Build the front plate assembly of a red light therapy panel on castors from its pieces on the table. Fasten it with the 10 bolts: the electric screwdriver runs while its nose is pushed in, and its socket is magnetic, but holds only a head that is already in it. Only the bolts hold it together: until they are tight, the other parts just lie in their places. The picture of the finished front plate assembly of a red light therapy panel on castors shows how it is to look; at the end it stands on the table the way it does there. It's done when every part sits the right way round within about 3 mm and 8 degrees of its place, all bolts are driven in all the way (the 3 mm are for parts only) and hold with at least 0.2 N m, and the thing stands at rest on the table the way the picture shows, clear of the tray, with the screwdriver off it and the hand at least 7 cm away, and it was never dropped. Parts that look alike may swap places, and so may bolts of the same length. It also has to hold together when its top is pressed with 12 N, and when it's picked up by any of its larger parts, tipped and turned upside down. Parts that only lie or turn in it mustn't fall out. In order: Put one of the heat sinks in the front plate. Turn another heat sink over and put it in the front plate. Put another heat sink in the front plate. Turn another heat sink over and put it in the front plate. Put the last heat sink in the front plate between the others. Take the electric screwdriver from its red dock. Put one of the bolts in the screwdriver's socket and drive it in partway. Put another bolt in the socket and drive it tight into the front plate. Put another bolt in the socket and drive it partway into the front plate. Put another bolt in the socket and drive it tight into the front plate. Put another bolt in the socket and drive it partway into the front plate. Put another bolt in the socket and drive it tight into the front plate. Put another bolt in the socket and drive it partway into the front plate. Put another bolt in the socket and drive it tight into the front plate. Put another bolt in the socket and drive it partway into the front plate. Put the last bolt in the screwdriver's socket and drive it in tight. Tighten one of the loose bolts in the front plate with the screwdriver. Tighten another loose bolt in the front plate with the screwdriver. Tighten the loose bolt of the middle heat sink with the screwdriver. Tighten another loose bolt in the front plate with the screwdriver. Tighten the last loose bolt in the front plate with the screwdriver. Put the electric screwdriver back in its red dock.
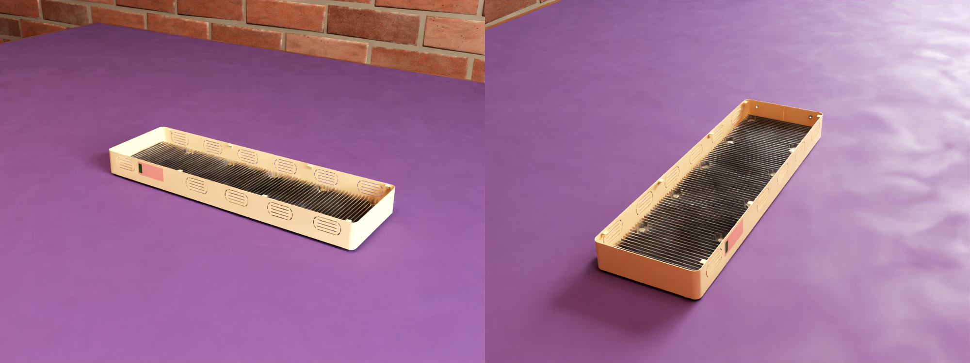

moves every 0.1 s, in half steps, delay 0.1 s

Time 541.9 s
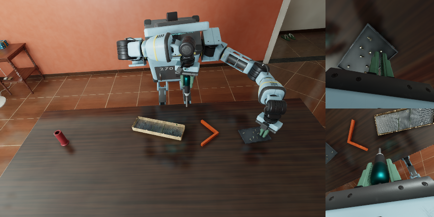C544 R521650445500600499404500527034e447605468 L624718411500600500561500421007e631665488

L500506500
hold
hold
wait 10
L500500500500500500493
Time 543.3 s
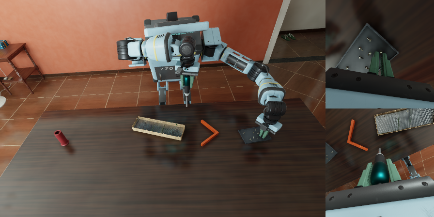C544 R521650445500600499404500527034e447605468 L624720411500600500561500421007e631665488

hold
hold
hold
hold
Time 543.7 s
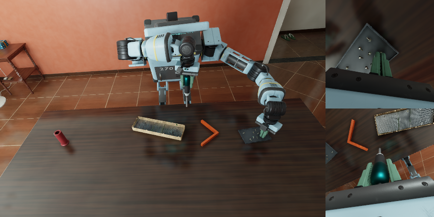C544 R521650445500600499404500527034e447605468 L624720411500600500561500421002e631665488

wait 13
L500498500
L500492500
R500500500 L499484502502504501500
L493478507500512503500
